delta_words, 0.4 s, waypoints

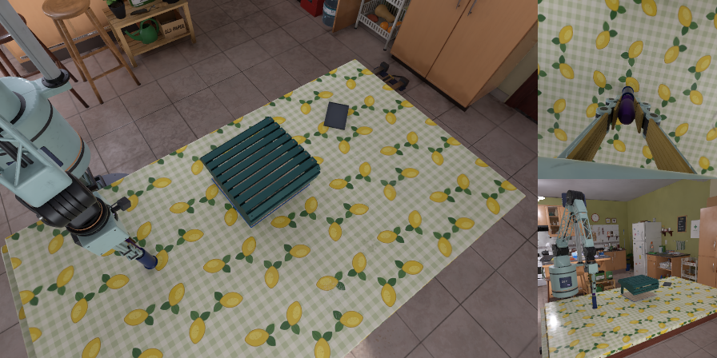R -408 878 266, 0 100 1, 62 1 -78, 30. Base. Camera 1050, 0 87 50, 100 0 0

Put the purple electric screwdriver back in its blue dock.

R down 1 tipaway 0 open 29 B500500500
